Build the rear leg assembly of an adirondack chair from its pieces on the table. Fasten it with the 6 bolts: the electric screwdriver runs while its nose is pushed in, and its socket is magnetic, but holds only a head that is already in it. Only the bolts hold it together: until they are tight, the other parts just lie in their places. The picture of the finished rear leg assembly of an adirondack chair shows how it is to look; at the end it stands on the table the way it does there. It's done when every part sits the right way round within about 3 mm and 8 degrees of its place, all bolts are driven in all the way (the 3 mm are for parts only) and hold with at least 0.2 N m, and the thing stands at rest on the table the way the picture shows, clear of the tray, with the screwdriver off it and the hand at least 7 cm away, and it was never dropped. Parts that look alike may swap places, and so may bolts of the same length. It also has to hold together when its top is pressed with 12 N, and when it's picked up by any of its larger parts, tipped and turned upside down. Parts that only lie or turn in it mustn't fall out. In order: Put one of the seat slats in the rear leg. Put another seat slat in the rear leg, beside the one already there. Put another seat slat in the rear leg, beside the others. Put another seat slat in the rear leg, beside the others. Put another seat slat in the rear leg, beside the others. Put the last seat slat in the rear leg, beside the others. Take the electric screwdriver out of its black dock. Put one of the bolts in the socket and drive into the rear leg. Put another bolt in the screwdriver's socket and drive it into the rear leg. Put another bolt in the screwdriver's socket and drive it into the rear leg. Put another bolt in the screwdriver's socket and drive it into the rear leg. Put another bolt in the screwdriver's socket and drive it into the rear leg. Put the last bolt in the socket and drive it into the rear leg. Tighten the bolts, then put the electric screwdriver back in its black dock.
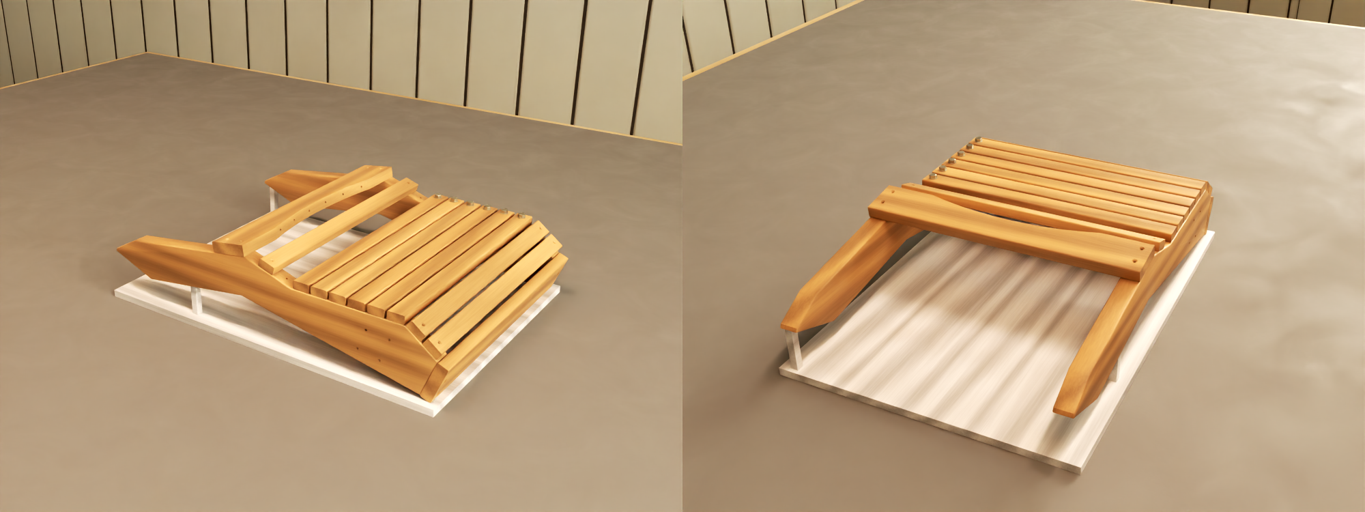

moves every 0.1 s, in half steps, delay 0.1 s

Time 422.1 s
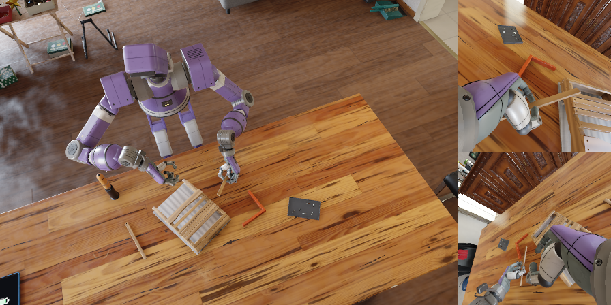C557 R418842440582539541518550416013t517527607i517567608m506543574r490540566e306834466 L466890451447569450415462537003t518466606i519442607m506455563r490457556e490866556

R466482480473478521500 L496528525509504462500
R468484483475478520500 L497528524509502462500
R468482483475478520500 L496528525509502465500
R467482481475480520500 L497530524507504469500
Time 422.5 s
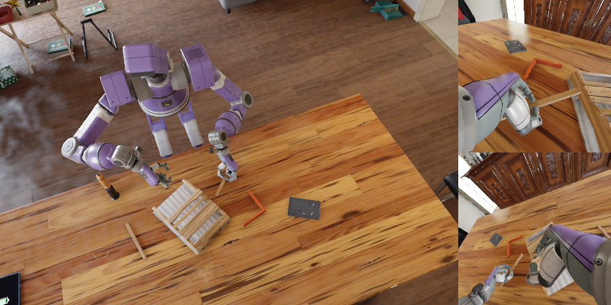C557 R410839436566560544527536411013t517527607i517567608m506543574r490540566e305827463 L466897457469585457408485537003t518466606i519442607m506455563r490457556e488867556

R469482480473480518500 L496532522507504472500
R470484481473478518500 L498532515505502479500e493504501
R468484483475478520500 L498528507
R468484483476478521500 L501526501500500497500
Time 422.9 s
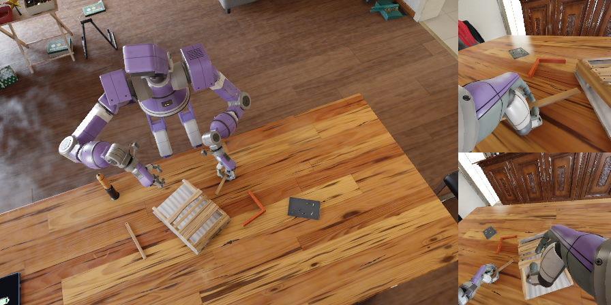C557 R403836432551576540536523410013t517527607i517567608m506543574r490540566e305823462 L466903461483591461408500539003t518466606i519442607m506455563r490457556e486868557

R468484483473478521500 L500526500
R470484484475478520500 L500516500
R468484483475480520500
R468484483475480520500
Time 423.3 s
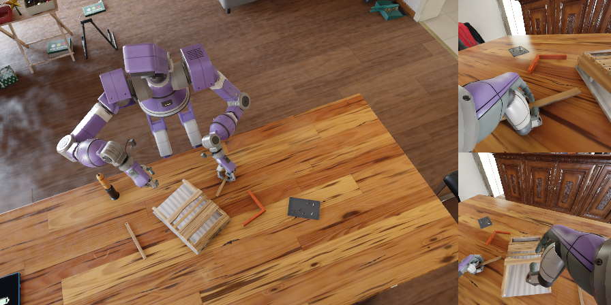C557 R396833428534589532547513413013t517527607i517567608m506543574r490540566e305819461 L466907461484591461408500539003t518466606i519442607m506455563r490457556e486869557

R468486485473478521500
R468486485473478521500
R468486485475478520500
R468486485476480518500
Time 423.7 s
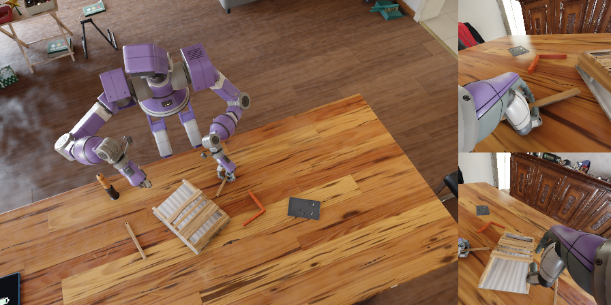C557 R389831425518596519557506418013t517527607i517567608m506543574r490540566e304816461 L466907461484591461408500539003t518466606i519442607m506455563r490457556e486869557

R467486484475480520500
R472488487478482517500
R479492492482486513500
R488494495491492508500
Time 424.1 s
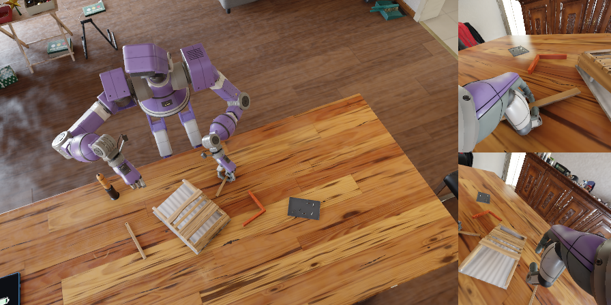C557 R382828421503600504568501427013t517527607i517567608m506543574r490540566e302814462 L466907461484591461408500539003t518466606i519442607m506455563r490457556e486869557

hold
R499500499
R500502500500500500500
hold
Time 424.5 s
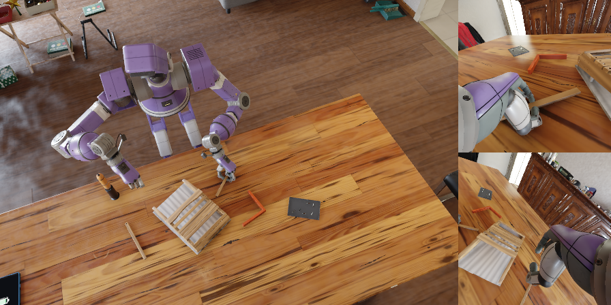C557 R381827420500600500570500429013t517527607i517567608m506543574r490540566e302813462 L466907461484591461408500539003t518466606i519442607m506455563r490457556e486869557

hold
L500504500
L500506500
L500508500
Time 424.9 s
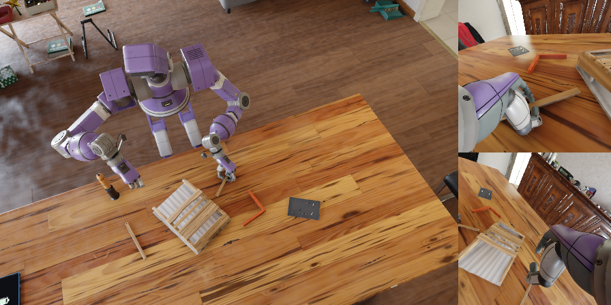C557 R381828420500600500570500429013t517527607i517567608m506543574r490540566e302813462 L466908461484591461408500539003t518466606i519442607m506455563r490457556e486869557

L499510499
L499510499
L499510501
L500500500
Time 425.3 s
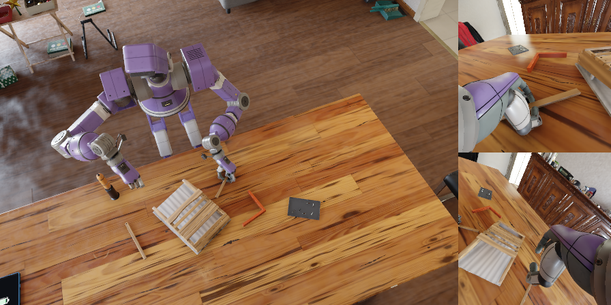C557 R381827420500600500570500429013t517527607i517567608m506543574r490540566e302813462 L466909461484591461408500539002t518466606i519442607m506455563r490457556e485869557

hold
hold
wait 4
Lt500497499i501504498
Lt500499500i500501500
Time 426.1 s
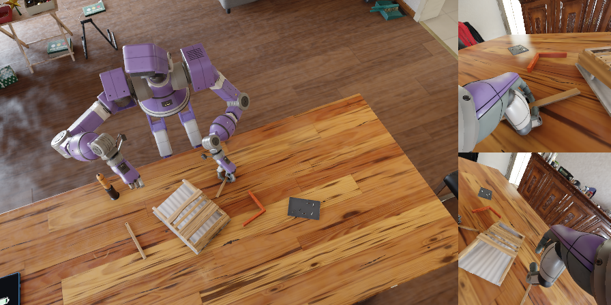C557 R381828420500600500570500429013t517527607i517567608m506543574r490540566e302813462 L466909461484591461408500539002t518466606i519442607m506455563r490457556e485869557

Lt500501500i500499500
Lt500502500i500499500
Lt500503500i500498500
Lt500503500i500498499
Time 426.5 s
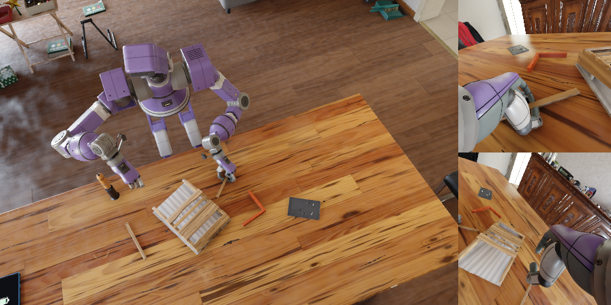C557 R381828420500600500570500429013t517527607i517567608m506543574r490540566e302813462 L466909461484591461408500539006t518468606i519440607m506455563r490457556e485869557

Lt500504501i499496500
Lt500504500i499497500
Li500499500
hold
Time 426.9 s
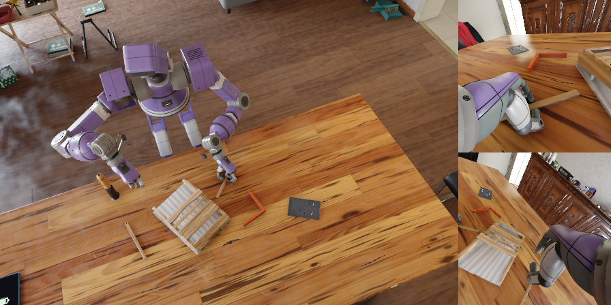C557 R381828420500600500570500429013t517527607i517567608m506543574r490540566e302813462 L466909461484591461408500539011t519472606i518437607m506455563r490457556e485869557

Lt500500499
Lt500499500
Li500499500m500500501
Lt499498501m500501505r500502505
L501502501i499499501m500501506r500501505
Lm500501505r500501505
L501502501m500501503r500500503
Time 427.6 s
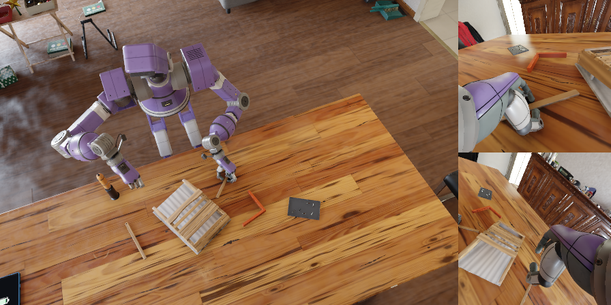C557 R380827420500600500570500429013t517527607i517567608m506543574r490540566e302813462 L466909461483591461408500539010t519471606i518436607m506456568r490459560e485869558

Li500499500
Lm500500501
Lt499499500i500501500m500500505r500501504
Lt499495500i500504500
hold
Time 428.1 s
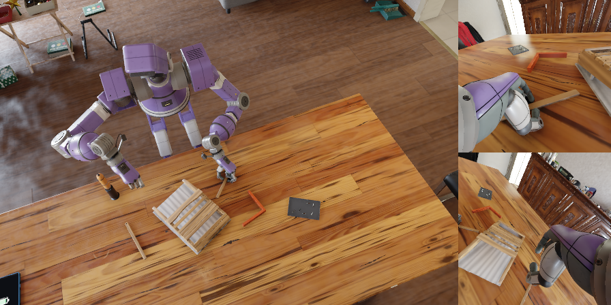C557 R380828420500600500570500429013t517527607i517567608m506543574r490540566e302813462 L466909461484591461408500539009t518470606i518436607m506457572r490460564e485869558

L500502500i500505500
hold
Li500503500
Lt499501499i500501499
Lt500498498i501504498m500500498r500500498
Lt500495497i501506497m500500497r500500497e483510507
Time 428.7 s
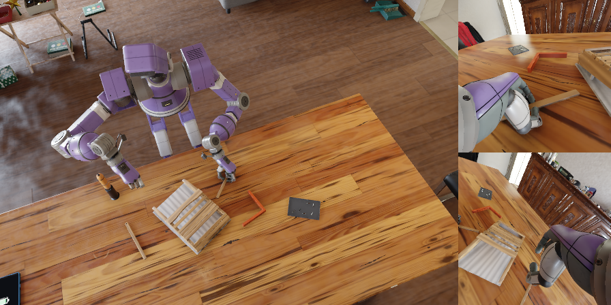C557 R381828420500600500570500429013t517527607i517567608m506543574r490540566e302813462 L466909461484591461408500539003t518467606i518441608m506457574r490460566e485869558

Li501506497m500500497
Lt500493497i501507497m500500497r500500497
Lm500500497r500500497
Lt501493497m500500497
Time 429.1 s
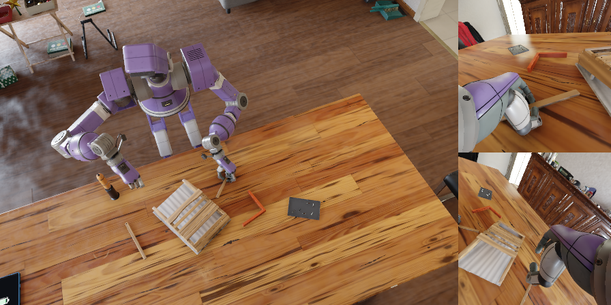C557 R380827420500600500570500429013t517527607i517567608m506543574r490540566e302813462 L466909461484591461408500539002t518466606i518441607m506457571r490460563e483870559

Lm500500497r500500497
Lm500500497
Lm500500497r500499497
Lm500500497
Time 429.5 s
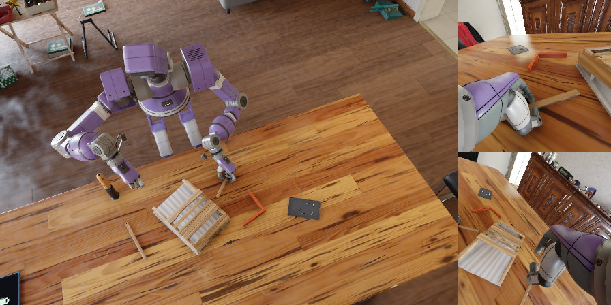C557 R381827420500600500570500429013t517527607i517567608m506543574r490540566e302813462 L466909461484591461408500539002t518466606i518441607m506457566r490460559e483870559

Lr500499498
Lm500499498r500499499
Lr500499499
Lr500499499
Lm500499499r500499499
hold
hold
hold
hold
hold
hold
hold
hold
hold
hold
hold
hold
Li501508496
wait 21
L500496500
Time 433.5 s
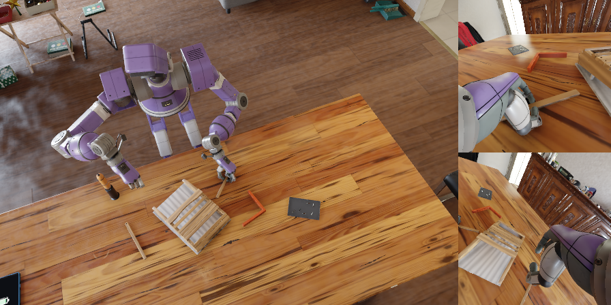C557 R381827420500600500570500429013t517527607i517567608m506543574r490540566e302813462 L466909461484591461408500539003t518466606i518441607m506455562r490457556e483870559

L500486500
L500472497t501493497
L499462493501502501500
L498448483501504501500
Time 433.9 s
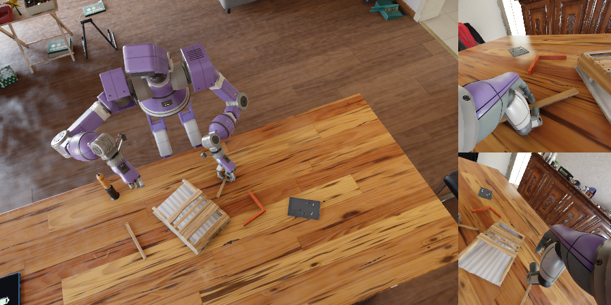C557 R381827420500600500570500429013t517527607i517567608m506543574r490540566e302813462 L466905461484591461408500539003t518466606i518442607m506455562r490457556e483870558

L498430467503506503500e513494451
L493420453503508503500
L492416443505510503500
L491414439504510504500
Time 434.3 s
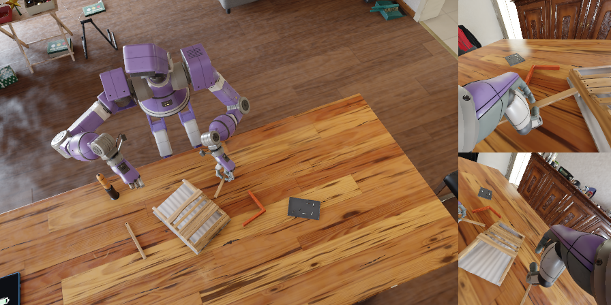C557 R381828420500600500570500429013t517527607i517567608m506543574r490540566e302813462 L465891454480591464410497543003t519466606i518442607m506455562r490457556e485869549

L493416442504508504500e501480411
L492418443503508503500
L492416443503508503500
L489422440504510504500
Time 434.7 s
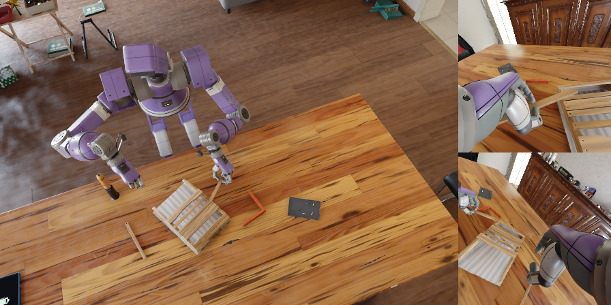C557 R381827420500600500570500429013t517527607i517567608m506543574r490540566e302813462 L463874442475591468413494548003t519466606i518442607m506455562r490457556e485866531

L488430438504510504500
L484458434503510503500
L476496428503510503500
L466528423504510504500e472482453
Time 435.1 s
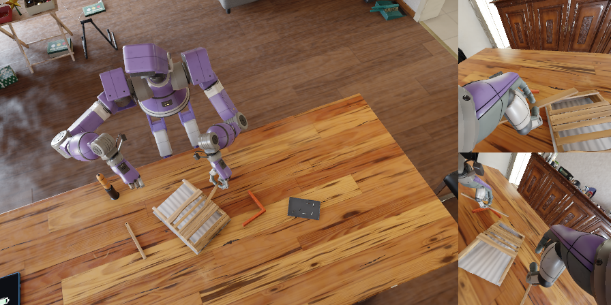C557 R381827420500600500570500429013t517527607i517567608m506543574r490540566e302813462 L459863427470592473417489555003t519466606i518442607m506455562r490457556e480858511

L463542423504510504500
L461550420504510504500
L461552420504510504500e477474456
L462552421501510504500
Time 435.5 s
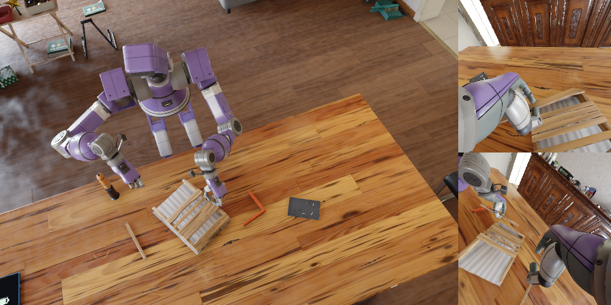C557 R381828420500600500570500429013t517527607i517567608m506543574r490540566e302813462 L451872411465591479422484560003t519466606i518442607m506455562r490457556e474854502

L466554423501510504500
L471546437501508504500
L481534458501506501500
L490528480
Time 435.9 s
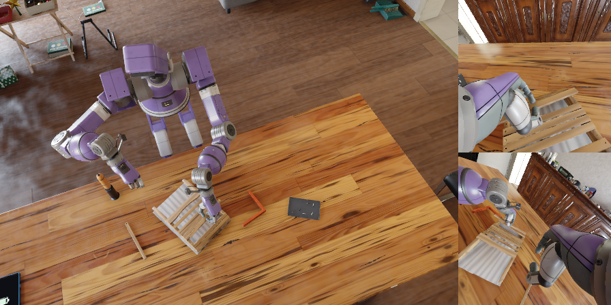C557 R380828420500600500570500429013t517527607i517567608m506543574r490540566e302813462 L445881398462591484426481565003t519466606i518442607m506455562r490457556e467849494

L496526493
L500522500
hold
hold
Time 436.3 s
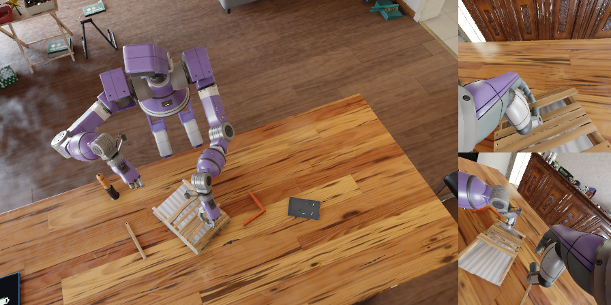C557 R381827420500600500570500429013t517527607i517567608m506543574r490540566e302813462 L445885397462591483426481565003t519466606i518442607m506455562r490457556e465850494

hold
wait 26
L497510497503506500500
L496520496506510498500
L497524497504508496500
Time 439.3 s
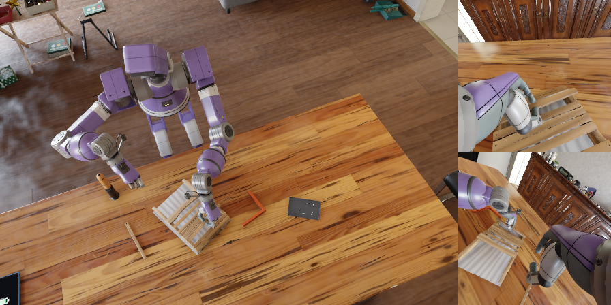C557 R381827420500600500570500429013t517527607i517567608m506543574r490540566e302813462 L444887397462591486429480567003t519466606i518442607m506455562r490457556e465849493

L497522500
L499516501
hold
L501502499
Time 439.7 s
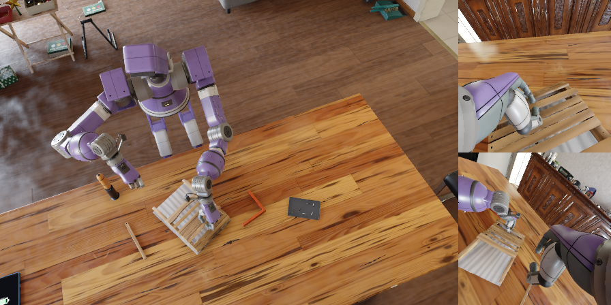C557 R381828420500600500570500429013t517527607i517567608m506543574r490540566e302813462 L444890397463592487429481568003t519466606i518442607m506455562r490457556e464850493

hold
hold
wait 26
L500502500
L499504501501502501500
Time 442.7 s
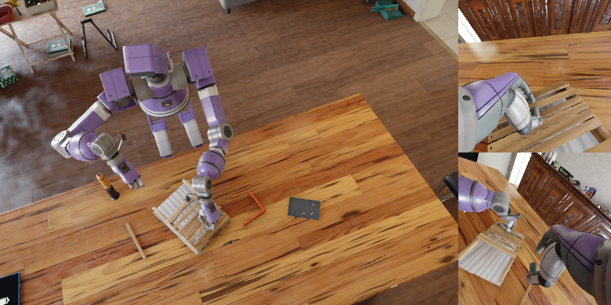C557 R381828420500600500570500429013t517527607i517567608m506543574r490540566e302813462 L444890397463592487429481568003t519466606i518442607m506455562r490457556e464850493

L499506501
L499508501
L499508499
L500508500
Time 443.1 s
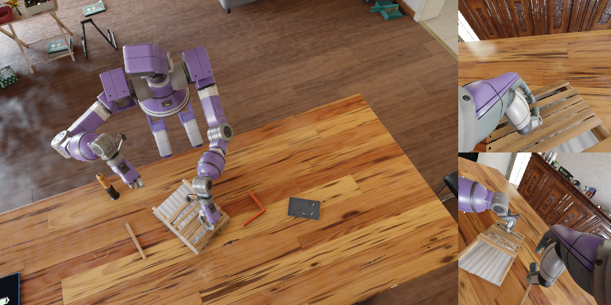C557 R381828420500600500570500429013t517527607i517567608m506543574r490540566e302813462 L444892397462592488430480568003t519466606i518442607m506455562r490457556e464850493

L500506500
L500506500
L500500500
Lt500493496
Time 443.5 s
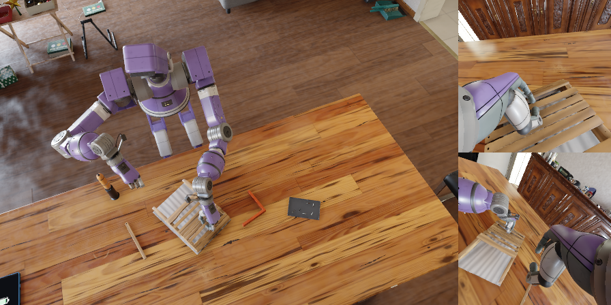C557 R381827420500600500570500429013t517527607i517567608m506543574r490540566e302813462 L444892397462592488430480569003t519467606i518442607m506455562r490457556e463850493

hold
hold
hold
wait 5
Li501507497
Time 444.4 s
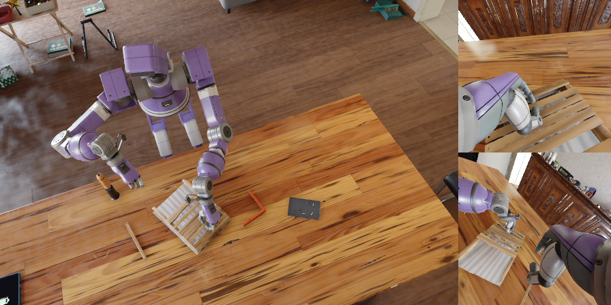C557 R381828420500600500570500429013t517527607i517567608m506543574r490540566e302813462 L444892397462592488430480569003t519466606i518442607m506455562r490457556e463850493

hold
hold
hold
hold
hold
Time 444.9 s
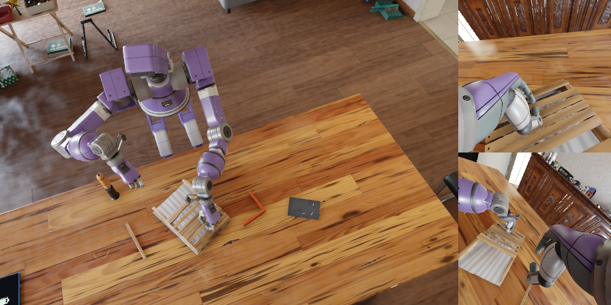C557 R381828420500600500570500429013t517527607i517567608m506543574r490540566e302813462 L444892397462592488430480569003t519466606i518442608m506455562r490457556e463850493

hold
hold
Lt500493497
hold
hold
hold
hold
Lt500494497i501506497
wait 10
Lt500497499i501503499
Lt500501500i500499500
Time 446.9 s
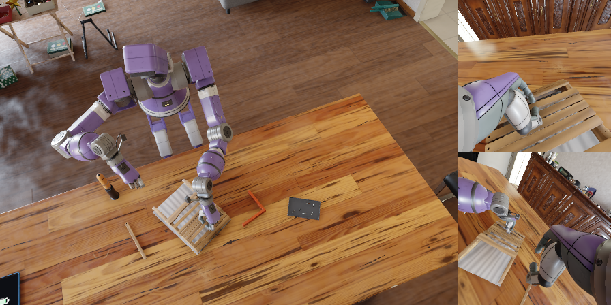C557 R381828420500600500570500429013t517527607i517567608m506543574r490540566e302813462 L444892397462592488430480568003t518466606i518442608m506455562r490457556e463850493

hold
Lt500502500i499498500
Lt500503500i499496500m500500501r500500501
Li499495500m500501505r500502504
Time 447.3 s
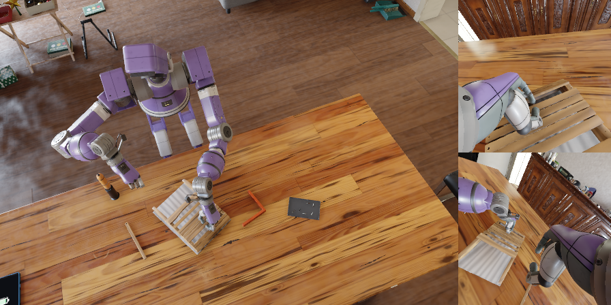C557 R381828420500600500570500429013t517527607i517567608m506543574r490540566e302813462 L444892397462592488430480569005t518468606i518441608m506455562r490457556e463850493

hold
Lm500501505r500501505
Lt499500500m500501504r500501504
hold
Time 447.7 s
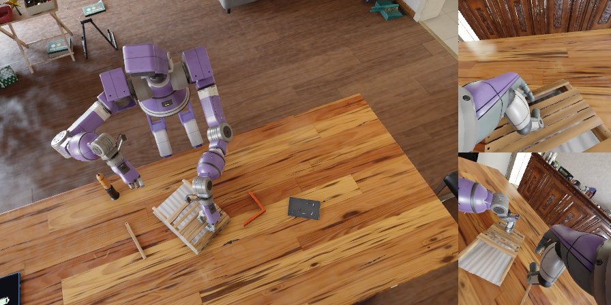C557 R381828420500600500570500429013t517527607i517567608m506543574r490540566e302813462 L444892397462592488430480569009t518470606i518436608m506456568r490459561e463850493

Lr500500501
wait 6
L504492502
L507484502t500502500i500498500r500500501
L526476490500498503500t500503500i500497500m500500502r500500502
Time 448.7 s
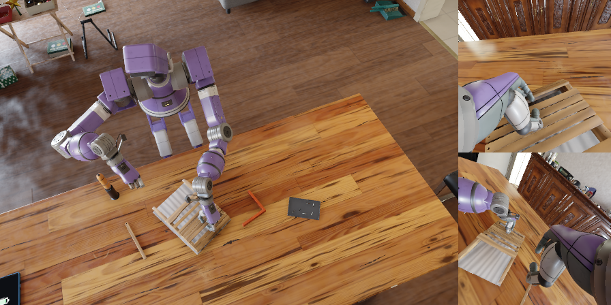C557 R381828420500600500570500429013t517527607i517567608m506543574r490540566e302813462 L444891397462592488430480568009t518470606i518436608m506457570r490459562e464850494

L547470474497496505500m500500503r500501503
L566468463495494510500t500501500m500500503
L570468459494492511500
L551476470m500500501r500500501
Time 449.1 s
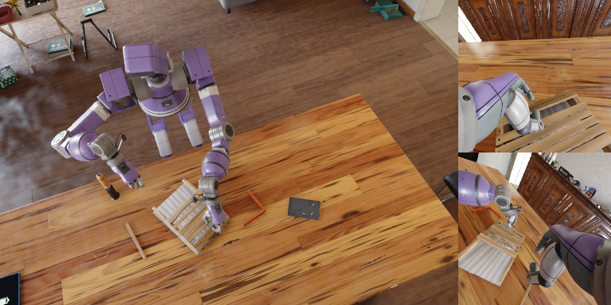C557 R381828420500600500570500429013t517527607i517567608m506543574r490540566e302813462 L454885392458590485429478567013t518473606i518433608m506457573r490460565e467844490

L522488486
hold
hold
hold
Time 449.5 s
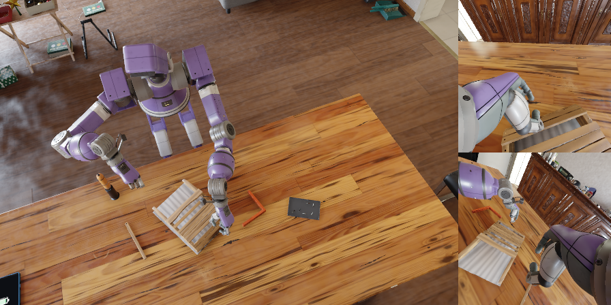C557 R380828420500600500570500429013t517527607i517567608m506543574r490540566e302813462 L459883389457588483428477566013t518473606i518433608m506457574r490460566e467842489

hold
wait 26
Lt500497498i499502505
Lt500492493i499509512
Lt502486484i499512516
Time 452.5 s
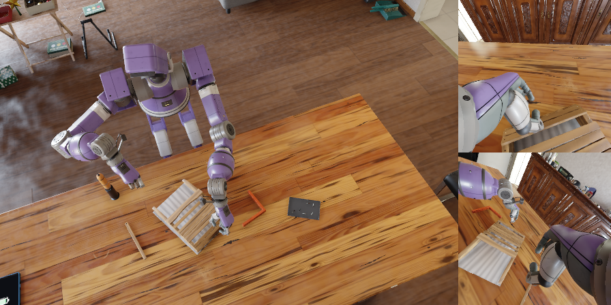C557 R381828420500600500570500429013t517527607i517567608m506543574r490540566e302813462 L459883389457589483428478566009t518470604i517435614m506457574r490460566e467842489

Lt503486480i500516511
Lt503491482i501513504
hold
hold
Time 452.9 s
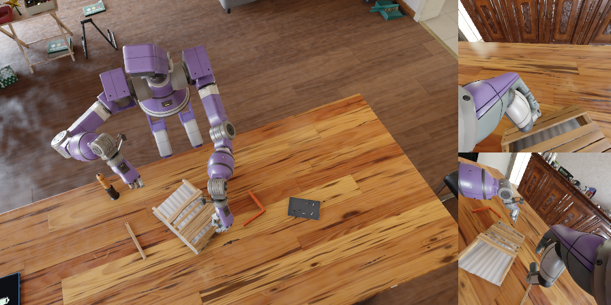C557 R381828420500600500570500429013t517527607i517567608m506543574r490540566e302813462 L459883389457589483428478566000t521456583i517450625m506457574r490460566e467842489

Lt500500497i500502499
Li500501500
Li500501500
Li500501500
